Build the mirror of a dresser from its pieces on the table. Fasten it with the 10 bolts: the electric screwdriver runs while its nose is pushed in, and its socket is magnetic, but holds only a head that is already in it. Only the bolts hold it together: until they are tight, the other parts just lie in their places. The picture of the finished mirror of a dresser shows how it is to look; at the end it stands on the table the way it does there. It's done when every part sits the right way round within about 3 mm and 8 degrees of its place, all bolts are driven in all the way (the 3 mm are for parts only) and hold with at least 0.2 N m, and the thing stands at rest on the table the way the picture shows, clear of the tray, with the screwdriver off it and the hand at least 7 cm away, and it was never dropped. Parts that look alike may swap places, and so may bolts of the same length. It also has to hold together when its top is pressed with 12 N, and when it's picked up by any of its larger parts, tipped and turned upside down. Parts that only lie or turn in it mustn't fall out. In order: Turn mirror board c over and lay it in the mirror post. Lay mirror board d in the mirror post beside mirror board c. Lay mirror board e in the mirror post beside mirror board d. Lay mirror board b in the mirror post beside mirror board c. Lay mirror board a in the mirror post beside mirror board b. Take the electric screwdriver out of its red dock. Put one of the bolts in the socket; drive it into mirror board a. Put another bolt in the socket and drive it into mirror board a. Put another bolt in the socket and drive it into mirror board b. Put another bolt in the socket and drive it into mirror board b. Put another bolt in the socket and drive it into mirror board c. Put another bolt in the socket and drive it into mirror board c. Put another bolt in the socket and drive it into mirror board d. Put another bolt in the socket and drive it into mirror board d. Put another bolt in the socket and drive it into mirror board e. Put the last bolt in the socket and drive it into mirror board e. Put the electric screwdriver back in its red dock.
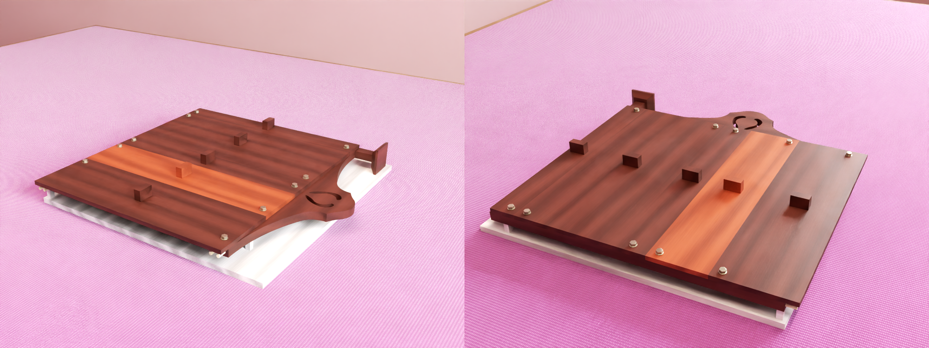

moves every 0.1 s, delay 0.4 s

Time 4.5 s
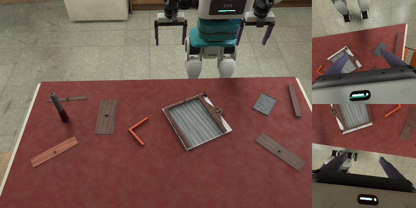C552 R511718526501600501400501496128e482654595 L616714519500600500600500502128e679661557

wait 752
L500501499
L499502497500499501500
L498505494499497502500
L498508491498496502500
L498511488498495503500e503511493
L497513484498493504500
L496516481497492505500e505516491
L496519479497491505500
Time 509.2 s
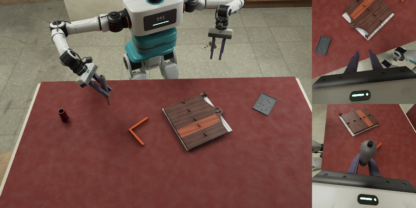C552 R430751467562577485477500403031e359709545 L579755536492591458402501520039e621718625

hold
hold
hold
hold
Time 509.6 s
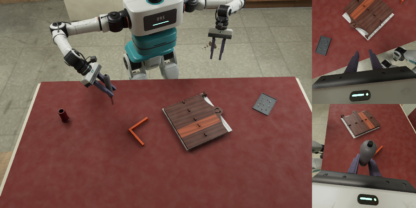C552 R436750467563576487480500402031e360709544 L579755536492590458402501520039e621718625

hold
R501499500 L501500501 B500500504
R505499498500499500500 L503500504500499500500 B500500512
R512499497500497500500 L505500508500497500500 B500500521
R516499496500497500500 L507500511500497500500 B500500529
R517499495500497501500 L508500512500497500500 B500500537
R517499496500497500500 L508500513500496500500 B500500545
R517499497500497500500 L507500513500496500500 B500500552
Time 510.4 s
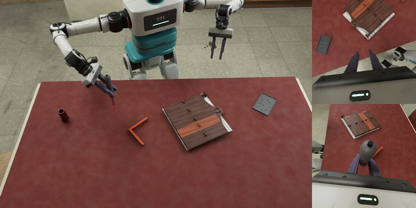C552 R439750466563576488482500402031e361709541 L581755538493591458402501518039e621717628

R516499498499497500500 L505500513500497500500 B500500558
R515499499499497500500 L504500512500498500500 B500500563
R513499500500497500500 L504500510500498500500 B500500568
R512499501500498500500 L503500510500497500500 B500500573
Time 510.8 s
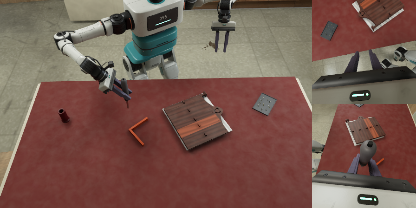C552 R462750461564577499498500400031e372710521 L590755555501591458400501501039e615714651

R511499501500498500500 L501500509 B500500576
R508499502 L500500508500498500500 B500500578
R506499501499499499500 L500500506 B500500580
R504498501499499499500 L500500504500499500500 B500500581
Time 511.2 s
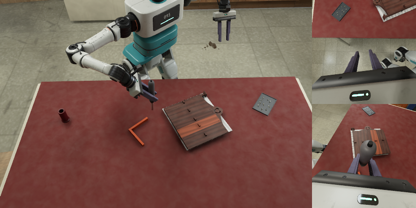C552 R496750460562577514522500403031e395711496 L599755581510590459402501478039e598711682

R503498501 L500500502 B500500580
R501499500500500500500 B500500579
R498499499 L500500500 B500500577
R496499499500501500500 L501500498 B500500574
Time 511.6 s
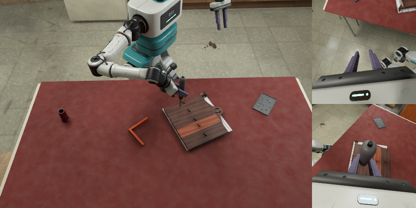C552 R534751468557577530547499412031e427712476 L600755613521590463412501452039e572708710

R495499497 L501500496500501500500 B500500570
R494499495500502500500 L502500494500502500500 B500500565
R493499494 L503500493500502500500 B500500560
R492499493500502500500 L504500492500502500500 B500500553
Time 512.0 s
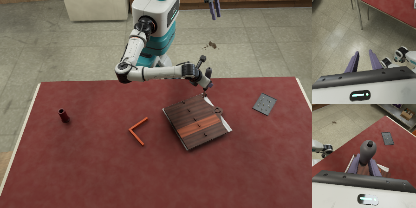C552 R566750485547577543568499427031e460712466 L594755641530590469427501432039e542708728

R490499491500503500500 L505500492500502500500 B500500547
R490498489500503499500 L505500490500503500500 B500500540
R489499489500503500500 L506500489500503500500 B500500532
R489499488500503500500 L508500489500503500500 B500500523
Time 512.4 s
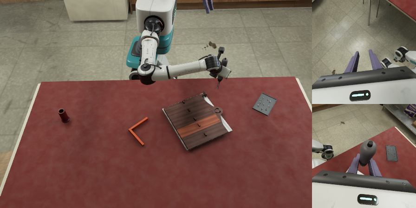C552 R586750502539577551580500440031e486712464 L585755660535590475440501420039e519710737

R488499487500503500500 L508499488500504500500 B500500515
R487499486501504500500 L507500488501504500500 B500500507
R488499486500504500500e483501501 L508500488500503500500 B504500501
R490499489500502500500 L507500490500502500500e516505496 B512500500
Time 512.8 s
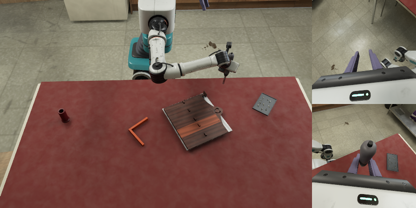C552 R594750511535577554585499447031e497711465 L580755669537590478447501415039e509713740

R495500493500501501500 L505500494500502500500 B522500500
L503500498 B531500500
R500500499 L501502499 B540500500
R500500500500500500500 B548500500
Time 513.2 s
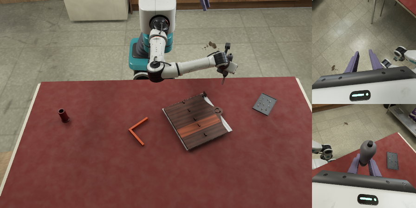C552 R592750508536576553583499444031e493710465 L582755666536590477445501417039e515718739

B554500500
R500500500 B559500500
B563500500
B566500500
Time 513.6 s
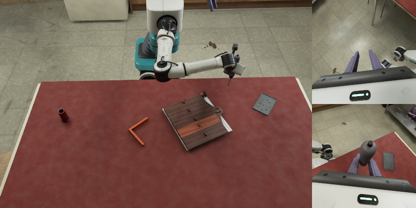C552 R603750506536577553583500444031e504709466 L596755665536590477443501418039e530718738

B567500500
B566500500
B564500500
B561500500
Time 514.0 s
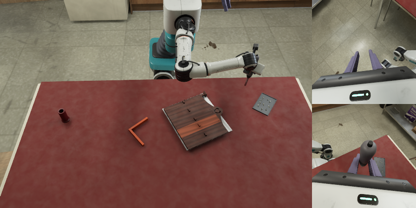C552 R626750506537577553582500443031e530709466 L619755665536590476443501418039e556718738

B557500500
B551500500
B543500500
L499499500 B535500500
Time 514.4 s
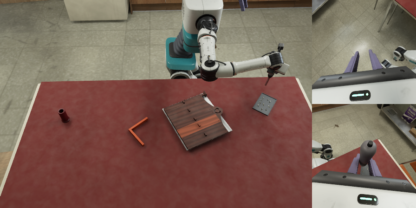C552 R659750507536577553582500443031e559709466 L652755665536590476443501418039e586718739

B527500500
B518500500
hold
B501500498
